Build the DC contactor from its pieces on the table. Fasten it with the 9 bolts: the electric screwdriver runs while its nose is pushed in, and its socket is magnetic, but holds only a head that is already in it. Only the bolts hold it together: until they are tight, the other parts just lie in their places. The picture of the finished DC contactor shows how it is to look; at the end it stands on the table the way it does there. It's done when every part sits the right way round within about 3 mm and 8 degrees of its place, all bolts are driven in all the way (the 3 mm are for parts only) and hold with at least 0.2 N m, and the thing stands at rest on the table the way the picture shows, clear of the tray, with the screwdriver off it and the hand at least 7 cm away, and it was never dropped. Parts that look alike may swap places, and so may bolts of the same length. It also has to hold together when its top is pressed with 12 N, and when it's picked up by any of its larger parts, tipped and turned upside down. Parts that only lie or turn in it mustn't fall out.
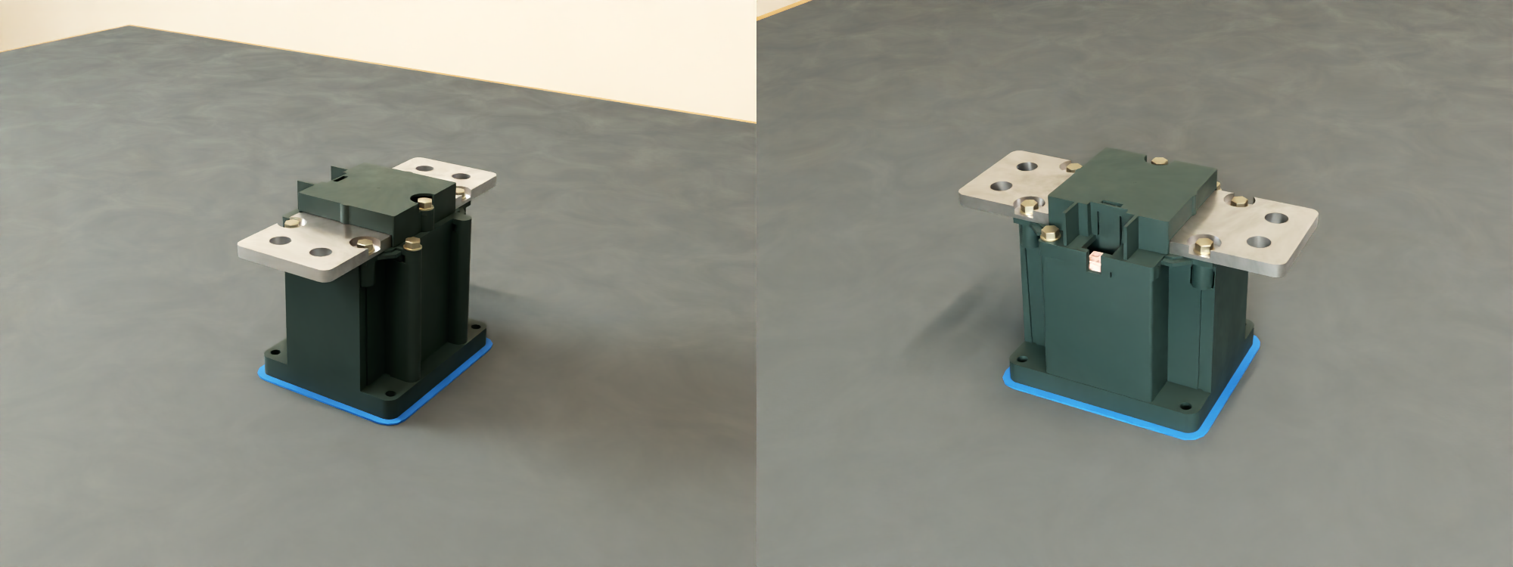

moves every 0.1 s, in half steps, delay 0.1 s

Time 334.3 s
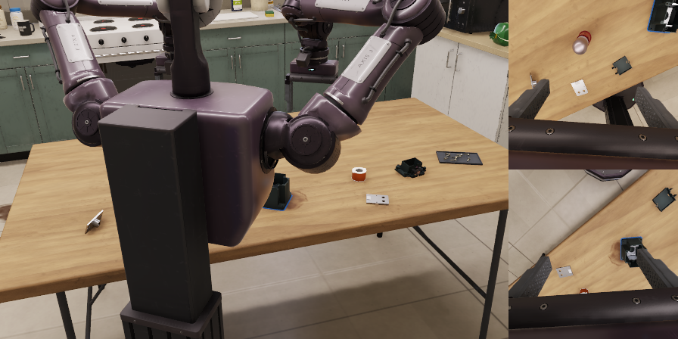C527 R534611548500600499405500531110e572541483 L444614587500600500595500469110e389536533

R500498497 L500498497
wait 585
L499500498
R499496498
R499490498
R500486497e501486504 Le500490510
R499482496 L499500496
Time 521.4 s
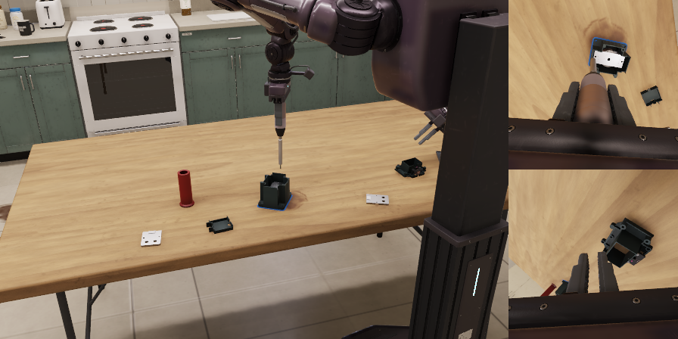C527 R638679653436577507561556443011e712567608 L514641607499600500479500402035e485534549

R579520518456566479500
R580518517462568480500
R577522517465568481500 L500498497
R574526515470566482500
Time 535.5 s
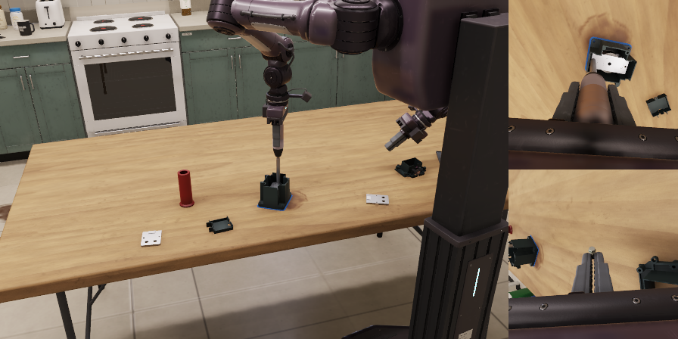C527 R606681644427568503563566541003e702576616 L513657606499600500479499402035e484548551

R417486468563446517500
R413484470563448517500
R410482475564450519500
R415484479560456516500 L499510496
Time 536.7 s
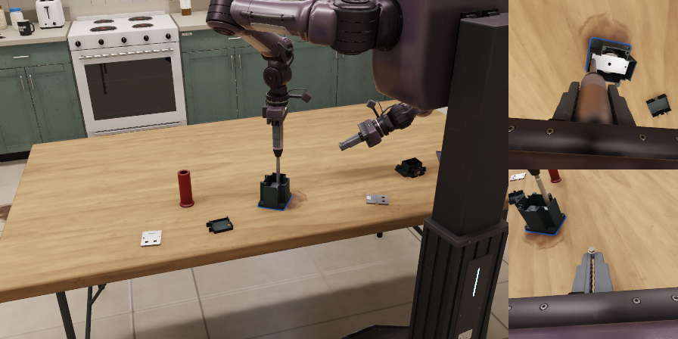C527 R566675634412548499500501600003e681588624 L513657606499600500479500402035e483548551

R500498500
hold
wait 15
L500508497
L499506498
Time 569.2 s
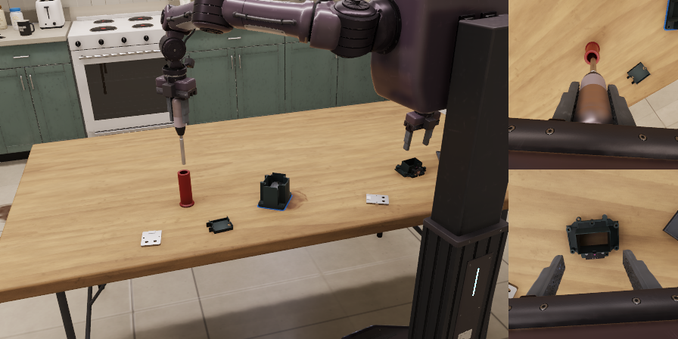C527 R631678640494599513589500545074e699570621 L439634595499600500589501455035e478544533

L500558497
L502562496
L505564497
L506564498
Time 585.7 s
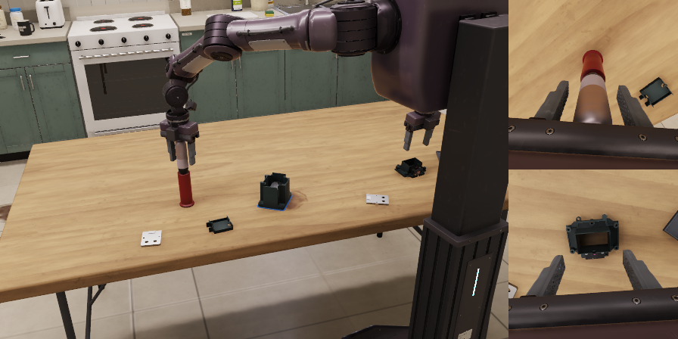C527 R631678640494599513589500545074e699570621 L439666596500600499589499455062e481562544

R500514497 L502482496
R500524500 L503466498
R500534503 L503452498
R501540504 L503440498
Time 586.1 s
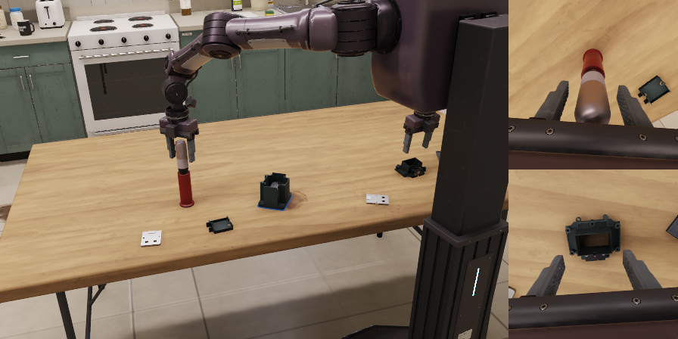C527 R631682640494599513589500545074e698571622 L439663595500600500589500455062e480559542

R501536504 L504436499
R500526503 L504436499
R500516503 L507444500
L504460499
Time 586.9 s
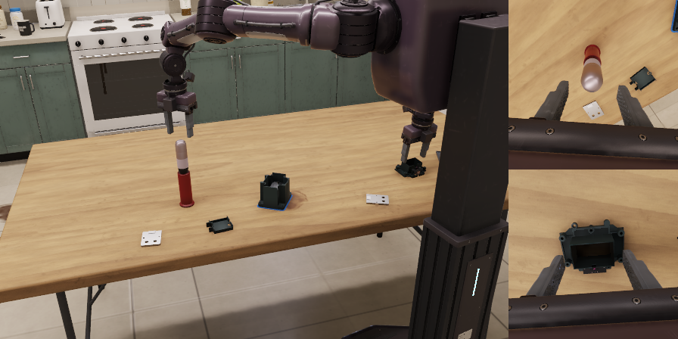C527 R631691642494599513589500545074e695576623 L439643596500600500589500455062e478550537

L502498496
hold
hold
L503498498
hold
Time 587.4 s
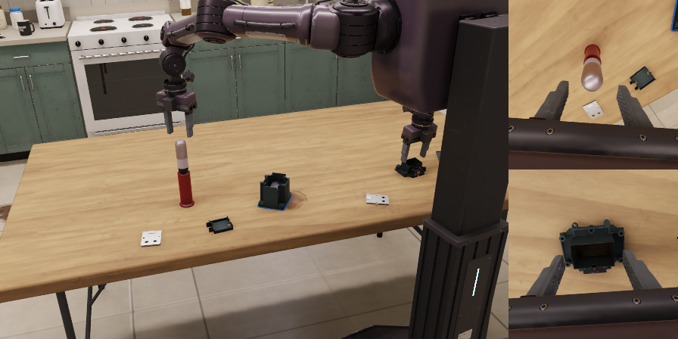C527 R631690642494599513589500545074e695576623 L439643596500600499589499455062e478550537

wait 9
R502504499
R502512499
R502520499
R500524500
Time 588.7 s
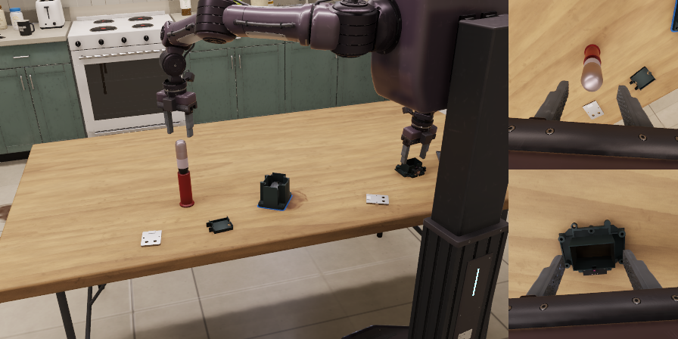C527 R630692642494599513589500545074e694576623 L439643596500600499589499455062e478550537

R498520501
R500516503
hold
R502502499
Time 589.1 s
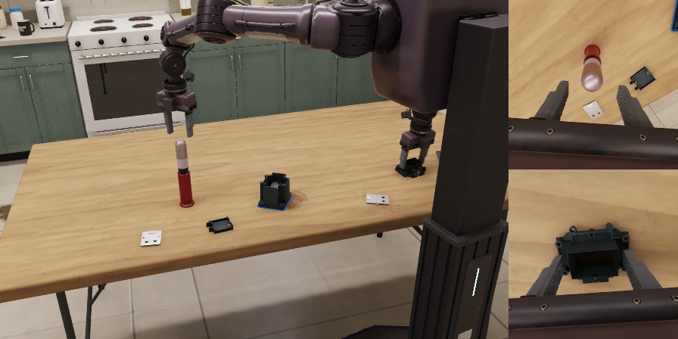C527 R630697643494599513589500545074e692579623 L439643596500600499589499455062e478550537

R502500499500500500460
R502500499500500500460
R502498499500500500460
hold
R502498499500500500460
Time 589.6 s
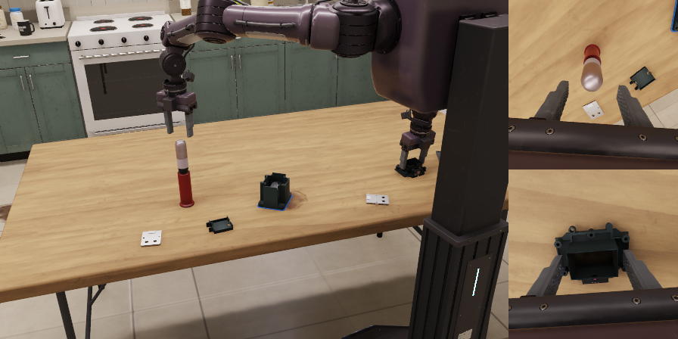C527 R630697642494599513589500545071e692579623 L439643596500600499589499455062e478550537

R502500499500500500490
R502500499500500500490
R502500499500500500490
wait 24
R502498499 L504498499500502500526
R502494499 L513498501502506499500
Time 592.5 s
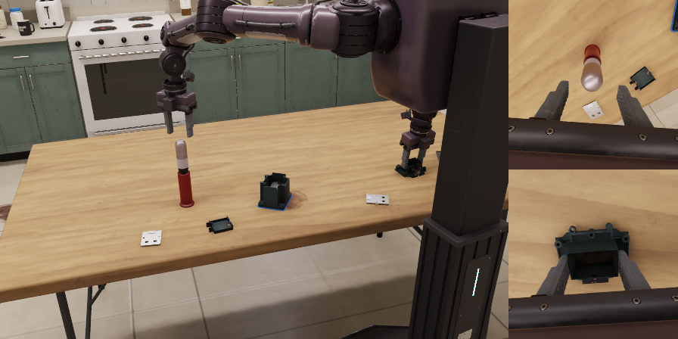C527 R630697642494599513589500545058e692579624 L439643596500600499589499455062e478550537

R502486499 L525500504505514494500e499494498
R500474497 L540502509509526489500
R498464497498502504500 L557504512514538485500
R488456496494504512500 L577508517521550481500
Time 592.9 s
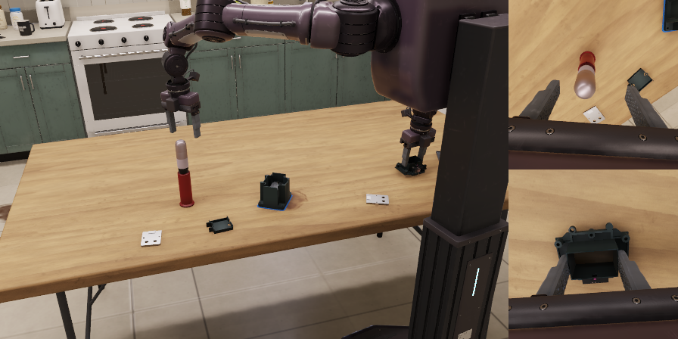C527 R630694642494599513589500545058e693577623 L444644597505600503583497444088e478549535

R476452497490508517500 L595508521526560477500
R465454492484514526500 L601506522528564478500
R458458488476518536500 L602504524533564477500
R450460488471520542500 L602506524537562479500
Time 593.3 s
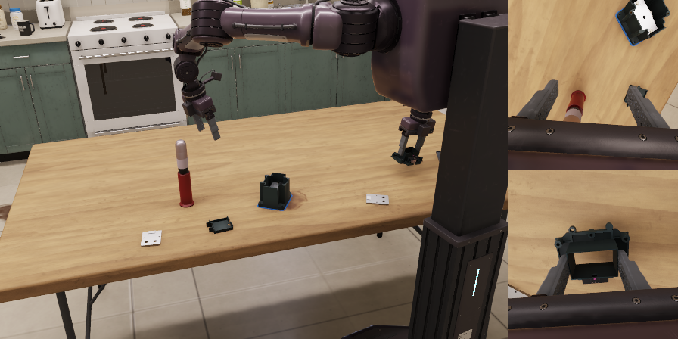C527 R625684641482598506591515538058e698573621 L463646602525596514551499414088e476551528

R444460486466522546500 L603506526541560481500e499508488
R441458485462522546500e507500495 L604504523545558484500
R441456485459520546500 L603500521550558484500e499518491
R440454488458518544500e490510502 L600502525554554487500
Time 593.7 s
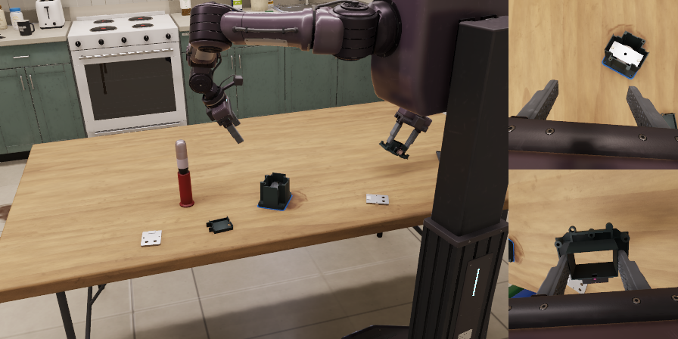C527 R613675639450586488584552515058e702572618 L486647607547585524508523403088e476552525

R443460481455516541500 L599510523555550488500e501528502
R444456483453514540500 L600504521558548489500
R445454487451512539500 L599500516560544492500
R448456485450508537500 L599502516563540493500
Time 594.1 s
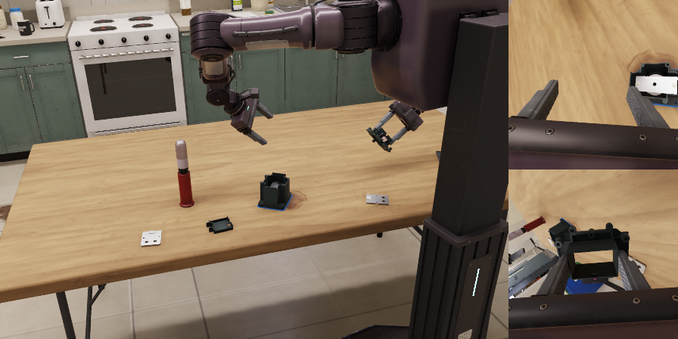C527 R599665636423557471563576483058e700575618 L508648612566567533476561425088e476557523

R449452487450504537500 L597500520566536493500
R449454487452502533500 L599502519570532495500
R448460485456500528500 L599500516573530496500
R450466484467500523500 L596502518573524496500
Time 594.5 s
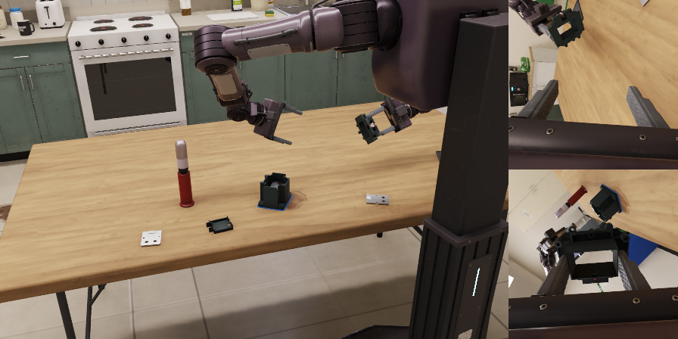C527 R588655634411521460540577451058e693585619 L530649616580545540464589472088e477565525

R456474482477500516500 L594502522572520498500e520558542
R465484485487500509500 L594500522572516498500
R474492487493500505500 L590498520569512498500
R481496491 L577498517559506498500
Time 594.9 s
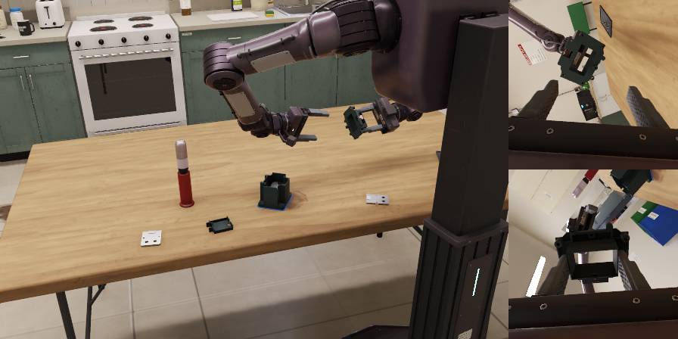C527 R578650631410501457531571437058e688594617 L551649621588519543466589530088e481578533

R490500492 L562500513548504498500
L542500507532502500500
L527500503519500499500
R500498497
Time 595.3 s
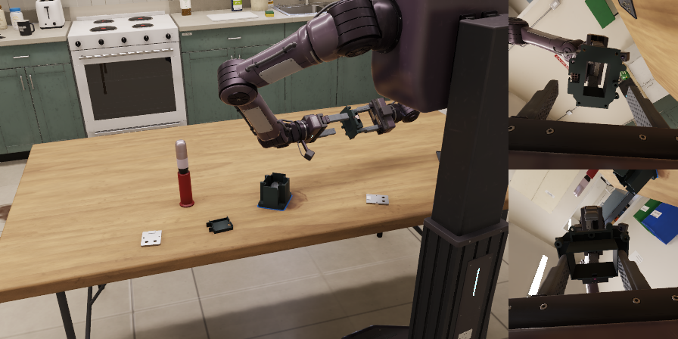C527 R575650630410500457530571436058e686595617 L565649624590502543470573561088e488588539

hold
hold
hold
hold
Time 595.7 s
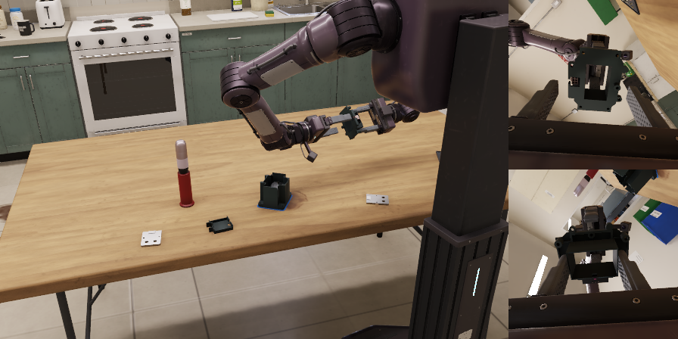C527 R575650630410500457530571436058e686595617 L566649624590500543470571564088e489589540

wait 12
L502498499
L506500501
L508500504500502500500
L513500508
L517500510
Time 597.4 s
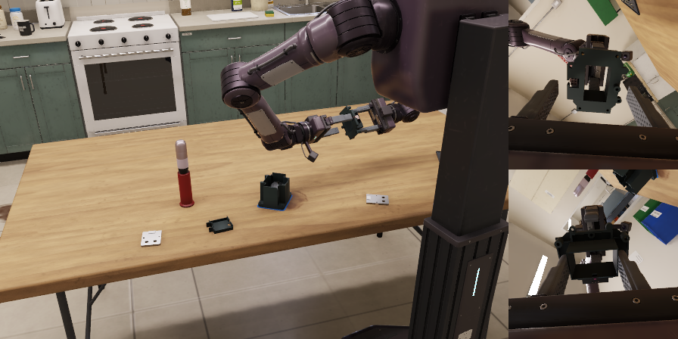C527 R575650630410500457530571436058e686595617 L567649625590500543470571564088e489590541

L519500509
L516498506
L512498504
L510498500
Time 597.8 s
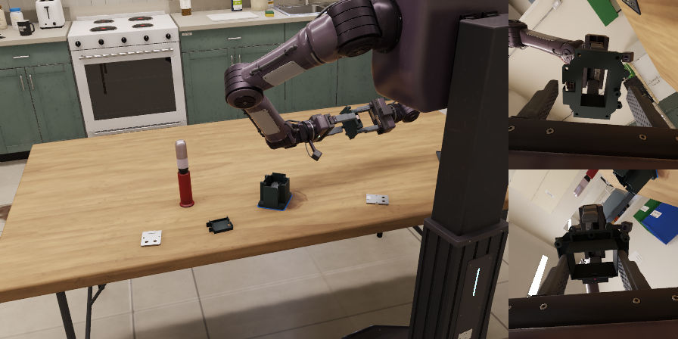C527 R575650630410500457530571436058e686595617 L570650627591500542470571564088e491591543

L504498499
hold
L499498498500500500460
L500498497500500500460
L500498497500500500460
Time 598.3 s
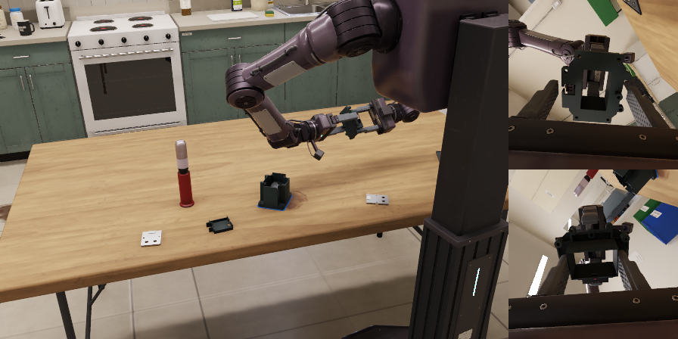C527 R575650630410500457530571436058e686595617 L572649628591500542470571564088e491591543

hold
L500498497500500500460
L499500498500500500490
L499500498500500500490
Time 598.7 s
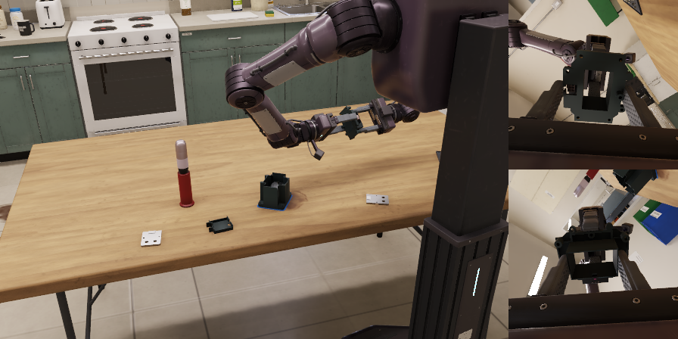C527 R575650630409501458530571436058e686595617 L572649628591499542471571564074e491591543

L499500498500500500490
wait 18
R500498497498498501515
R500498497498498501513
hold
hold
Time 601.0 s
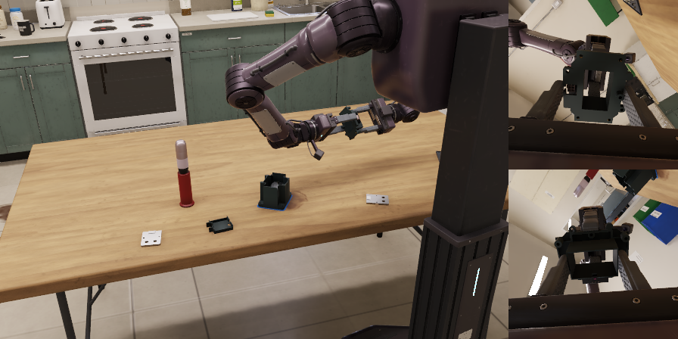C527 R575650630410500457531570436066e686595617 L571650628591500542471571563074e492591543

R500498497
hold
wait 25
R507498500 L498498497
R515498504 L495498493
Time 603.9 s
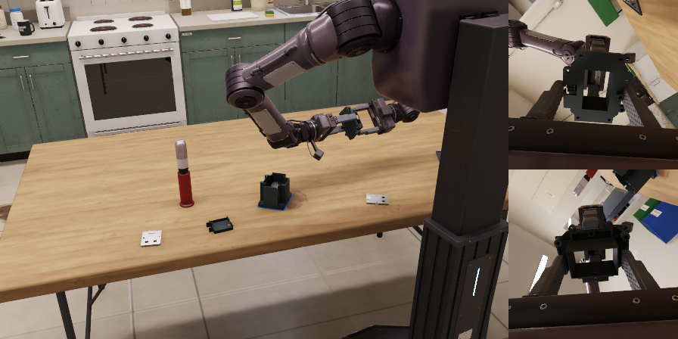C527 R575650630410500457531570436071e686595617 L572650628591499542471571564074e492591544

R526500509502500499500 L486500488500500503500
R534502510505500497510 L479502483496500508500
R537510501508500490500 L469506480491500516500
R534518489512500482500 L458512475488500525500
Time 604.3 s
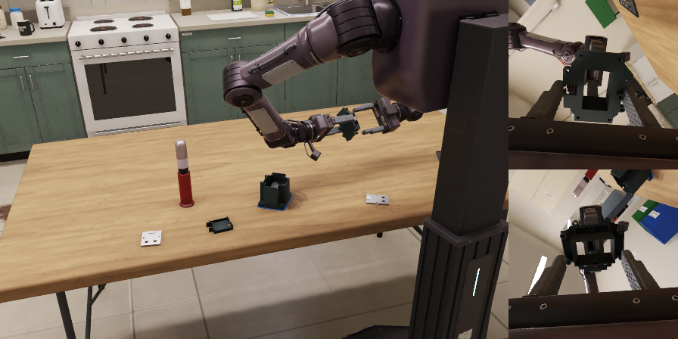C527 R580650632410502457532571437071e689593617 L569650626591503542469571563074e489589542

R524528476518500470500 L447518469484500536500e465424495
R516538464522498462500 L438522463478500542500
R511544456528498456500 L432522462474500547500e471422479
R508546448530498452500 L429524462472500551500e477436474
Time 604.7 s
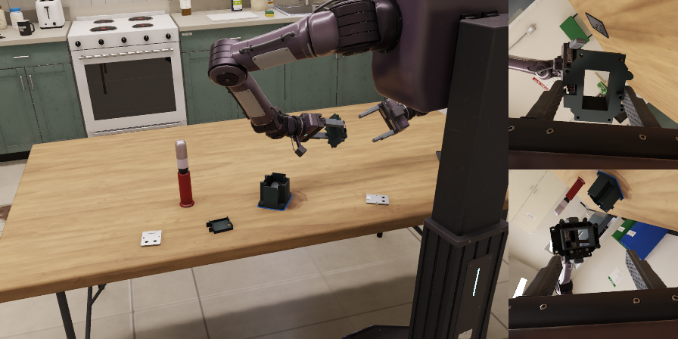C527 R586656627413526458547570446081e695585618 L557654620586530541450568554074e482573539

R507544447530496452500 L429524462473502553500e483448480
R507544447531496449500e487490516 L426522461473502553500e490460485
R507544447531496449500 L428520460472500554500
R508544448531496449500 L428516460472500554500
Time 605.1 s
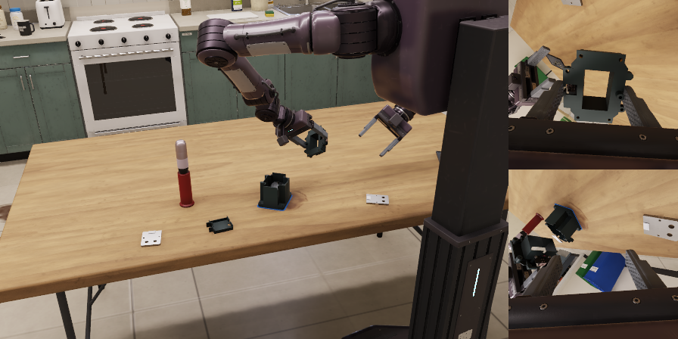C527 R587667616431564466572558462081e696582619 L541659612566568531426553542074e477562533

R511546449528496449500 L427520458473500553500e502474520
R510542452528494449500 L428520463473500553500e507488527
R511540453529494451500 L432520462474500550500
R511536456527494452500e380534523 L437516469478498545500e513496542
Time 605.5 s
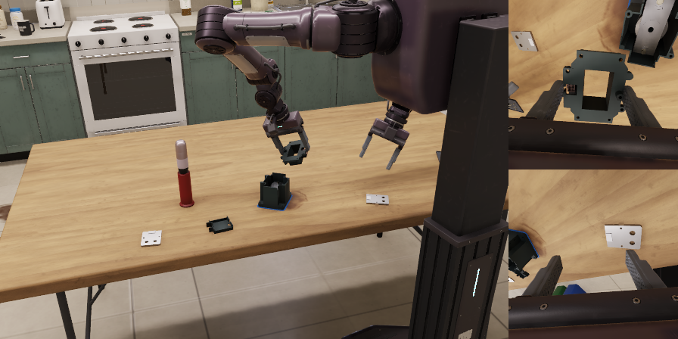C527 R589677604463591481591532475081e684586625 L524664603532593515409526533074e478555536

R510530462522496458500 L450522474482498537500e513510540
R507522468518496466500 L465528478485500528500
R507514478513498476500 L481530487493500517500
R505506487508498487500 L493526493497500509500
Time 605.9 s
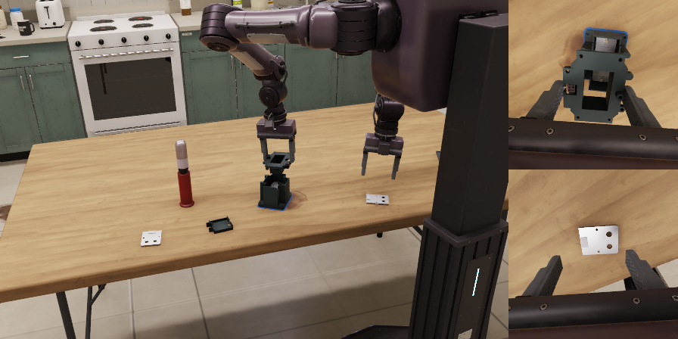C527 R590684596494600496598506482081e660593628 L512669597505600501405504530074e480556543

R504502492 L499518496
R503500498500500497500 L502510499
L501504502
hold
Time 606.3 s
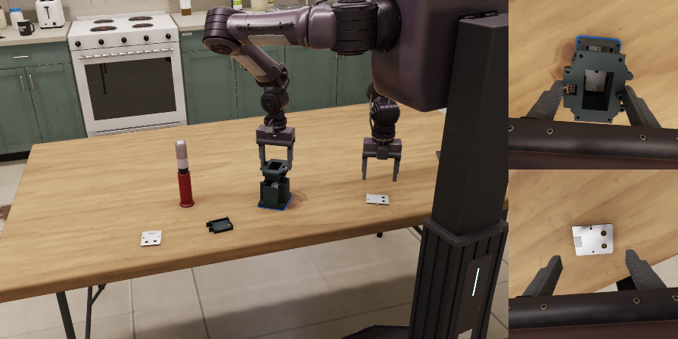C527 R591685594500600500599500483081e654595627 L511674597501600500405501530074e481558546

hold
L503498498
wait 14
L502500499
L502506499
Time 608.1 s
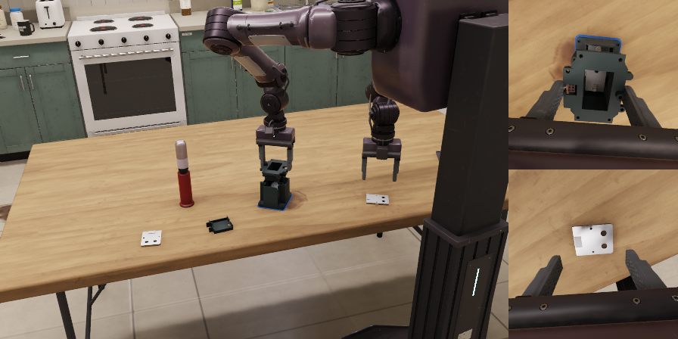C527 R591685594500600500599500483081e654595627 L511674597501600500405501530074e481558546

L500510497
L500508497
L500508497
L502510499
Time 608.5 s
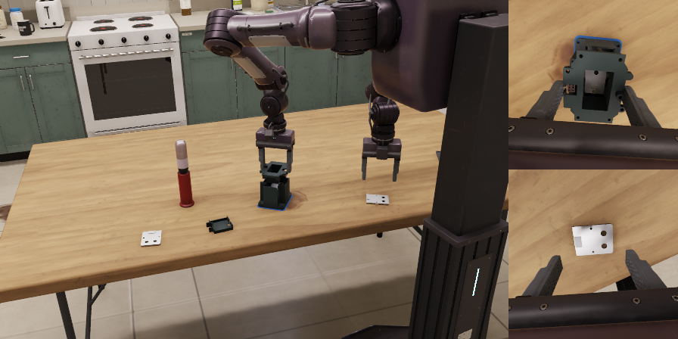C527 R591685594500600500599500483081e654595627 L510676597501600500405501530074e482559546

L502510499
L502510499
L503510498
L504508499
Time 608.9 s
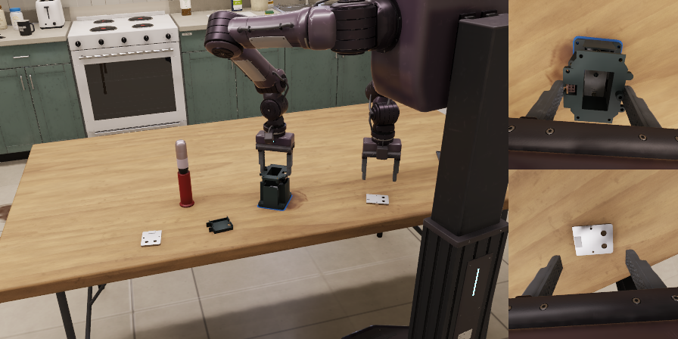C527 R591685594500600500599500483081e654595627 L510679596501600500405501530074e482561547

L503504500
hold
hold
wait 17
L502500499500500503500
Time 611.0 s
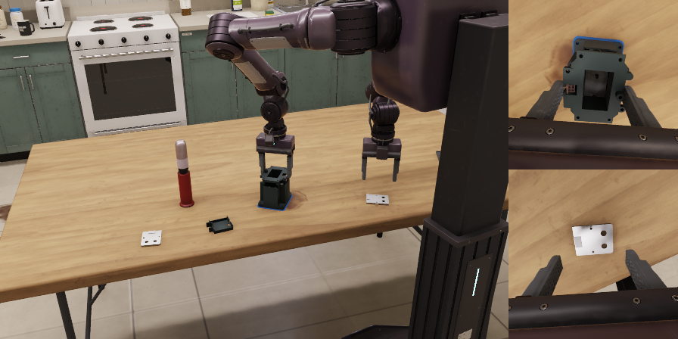C527 R591685594500600500599500483081e654595627 L510680597501600500405501530074e482561547

hold
L504500499
L503500498
L502500496
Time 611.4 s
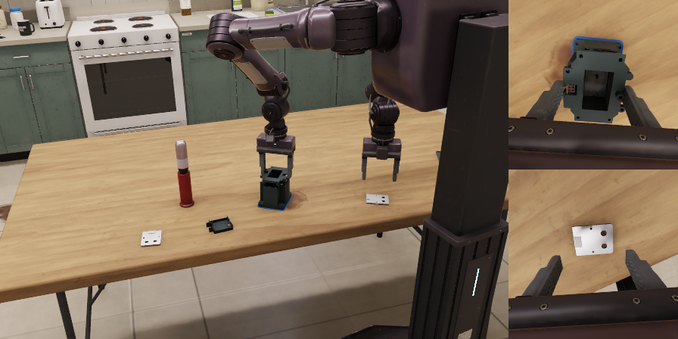C527 R591685594500600500599500483081e654595627 L511680597500600500405500530074e483562548

Le498512494
L502502499
L501504502e502514499
L501508502
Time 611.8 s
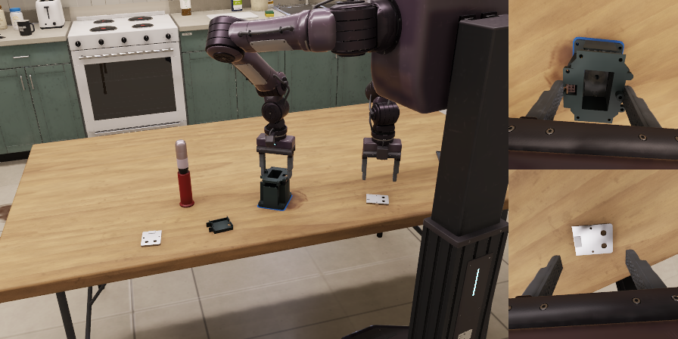C527 R591685594500600500599500483081e654596627 L511680596500600499405500530074e482563547

L501510502
L500498500501500502500
L500498500
hold
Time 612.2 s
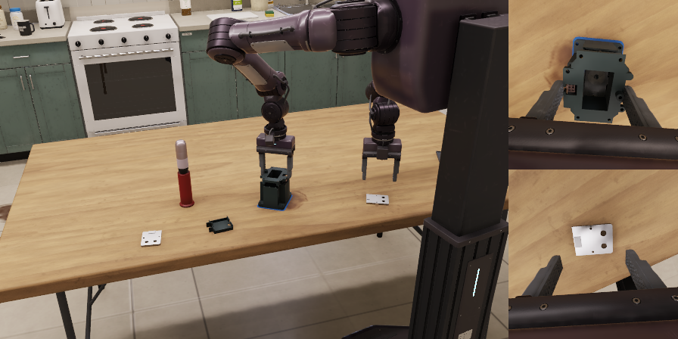C527 R591685594500600500599500483081e654595627 L510680597500600499405500531074e482564547

hold
hold
hold
L503498500
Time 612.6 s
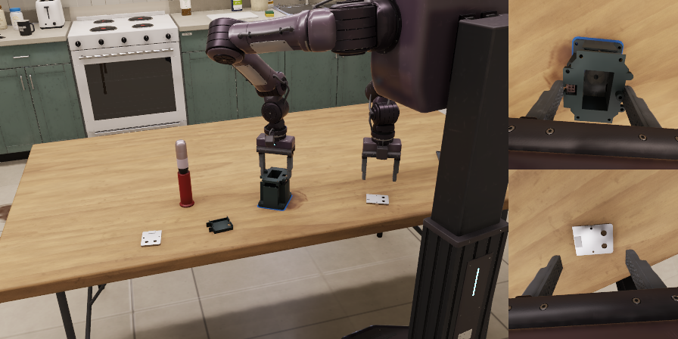C527 R591685594500600500599500483081e654595627 L510681597500600499405500531074e482564547

hold
hold
R502498499
hold
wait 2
